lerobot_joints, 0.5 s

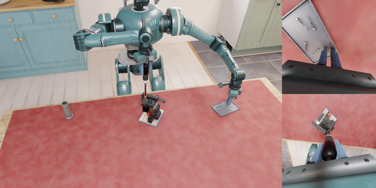R joints 107 22 -88 102 -73 95 -119, 401 -37 309, 0 0 -100, 34 -94 0, 34. L joints 21 61 -24 80 63 -86 -114, 424 500 16, 0 0 -100, -90 44 0, 12. Torso joints 382. Base. Camera 1342 -214 1029, -73 12 -68, 17 99 -1
{"right_j1.pos": 106.9, "right_j2.pos": 22.1, "right_j3.pos": -87.6, "right_j4.pos": 101.6, "right_j5.pos": -73.1, "right_j6.pos": 95.3, "right_j7.pos": -119.4, "right_grip.pos": 31, "left_j1.pos": 21.1, "left_j2.pos": 60.6, "left_j3.pos": -23.6, "left_j4.pos": 80.1, "left_j5.pos": 62.9, "left_j6.pos": -85.8, "left_j7.pos": -113.7, "left_grip.pos": 11, "t1.pos": 382.3, "forward.pos": 0.0, "left.pos": 0.0, "turn_left.pos": 0.0}

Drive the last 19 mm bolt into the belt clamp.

{"right_j1.pos": 107.0, "right_j2.pos": 22.0, "right_j3.pos": -87.5, "right_j4.pos": 101.5, "right_j5.pos": -73.0, "right_j6.pos": 95.4, "right_j7.pos": -119.4, "right_grip.pos": 0, "left_j1.pos": 21.1, "left_j2.pos": 60.6, "left_j3.pos": -23.6, "left_j4.pos": 80.1, "left_j5.pos": 62.8, "left_j6.pos": -85.8, "left_j7.pos": -113.7, "left_grip.pos": 4, "t1.pos": 382.4, "forward.pos": 0.0, "left.pos": 0.0, "turn_left.pos": 0.0}
